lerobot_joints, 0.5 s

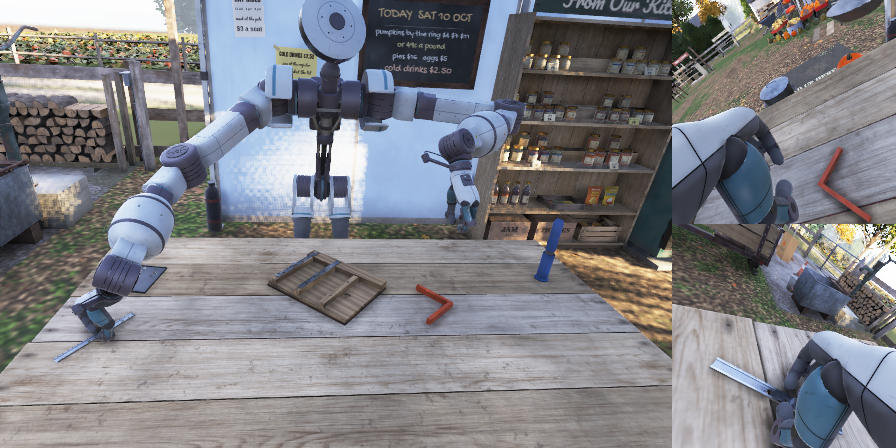R joints 86 37 -73 35 47 -95 127, 787 -640 -1, 0 0 -100, -61 -80 0, 10, tips 24 37 133, 26 79 135, 9 54 93. L joints 105 78 -89 126 51 -68 67, 630 362 251, 0 0 -100, -99 -17 0, 13, tips 24 -35 134, 26 -82 136, 8 -55 93. Torso joints 483. Base. Camera 1658 -118 750, -90 10 -43, 9 100 5
{"right_j1.pos": 86.0, "right_j2.pos": 37.0, "right_j3.pos": -73.4, "right_j4.pos": 34.6, "right_j5.pos": 47.5, "right_j6.pos": -94.6, "right_j7.pos": 127.1, "right_grip.pos": 8, "right_thumb_x.pos": 24.0, "right_thumb_y.pos": 36.6, "right_thumb_z.pos": 133.3, "right_index_x.pos": 26.1, "right_index_y.pos": 79.3, "right_index_z.pos": 134.8, "right_middle_x.pos": 9.0, "right_middle_y.pos": 54.1, "right_middle_z.pos": 93.1, "left_j1.pos": 104.7, "left_j2.pos": 77.5, "left_j3.pos": -89.0, "left_j4.pos": 126.2, "left_j5.pos": 51.0, "left_j6.pos": -68.2, "left_j7.pos": 66.7, "left_grip.pos": 11, "left_thumb_x.pos": 24.2, "left_thumb_y.pos": -34.8, "left_thumb_z.pos": 133.5, "left_index_x.pos": 25.8, "left_index_y.pos": -81.6, "left_index_z.pos": 135.5, "left_middle_x.pos": 8.3, "left_middle_y.pos": -54.7, "left_middle_z.pos": 92.9, "t1.pos": 483.1, "forward.pos": 0.0, "left.pos": 0.0, "turn_left.pos": 0.0}

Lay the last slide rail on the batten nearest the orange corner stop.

{"right_j1.pos": 86.0, "right_j2.pos": 36.8, "right_j3.pos": -73.4, "right_j4.pos": 34.1, "right_j5.pos": 47.5, "right_j6.pos": -94.4, "right_j7.pos": 126.9, "right_grip.pos": 2, "right_thumb_x.pos": 24.0, "right_thumb_y.pos": 41.0, "right_thumb_z.pos": 133.4, "right_index_x.pos": 26.3, "right_index_y.pos": 75.8, "right_index_z.pos": 135.8, "right_middle_x.pos": 9.0, "right_middle_y.pos": 54.0, "right_middle_z.pos": 93.1, "left_j1.pos": 104.7, "left_j2.pos": 77.5, "left_j3.pos": -89.0, "left_j4.pos": 126.2, "left_j5.pos": 51.0, "left_j6.pos": -68.2, "left_j7.pos": 66.7, "left_grip.pos": 11, "left_thumb_x.pos": 24.2, "left_thumb_y.pos": -34.3, "left_thumb_z.pos": 133.9, "left_index_x.pos": 25.8, "left_index_y.pos": -81.5, "left_index_z.pos": 135.5, "left_middle_x.pos": 8.3, "left_middle_y.pos": -54.7, "left_middle_z.pos": 93.0, "t1.pos": 482.9, "forward.pos": 0.2, "left.pos": 0.0, "turn_left.pos": 0.0}
